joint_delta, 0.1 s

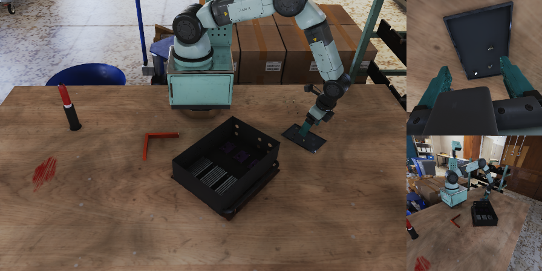R joints -69 62 -8 85 16 47 8, 205 426 52, -17 -16 -97, 69 -72 0, 83. Camera 1176 1 897, -74 1 -67, 1 100 0

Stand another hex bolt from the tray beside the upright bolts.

R523517503451493587493511
